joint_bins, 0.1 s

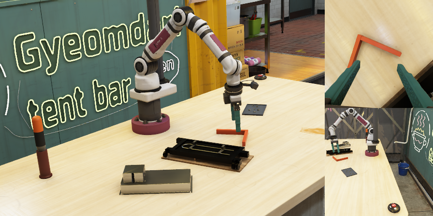R joints -9 39 97 -1 56 114, 401 104 83, -9 17 -98, 75 -64 -18, 79. Camera 1545 -1274 748, -72 63 -31, 67 74 -7

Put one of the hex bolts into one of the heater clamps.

118 127 130 133 125 121 253
